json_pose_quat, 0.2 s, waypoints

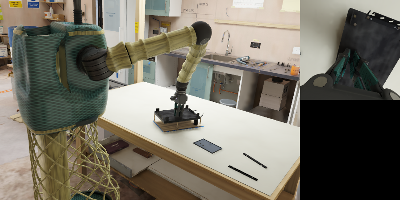R 694 -79 102, -3 1 -100, 18 98 0, 12. Base. Camera -385 -1392 800, 51 79 -34, 85 -53 4
{"arm": {"position": [0.694, -0.079, 0.102], "rotation": [0.016, -0.091, -0.996, -0.001], "gripper": 0.012}, "base": [0.000, 0.000, 0.000]}

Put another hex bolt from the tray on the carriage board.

{"arm": {"position": [0.685, -0.078, 0.118], "rotation": [0.017, -0.098, -0.995, -0.004]}}
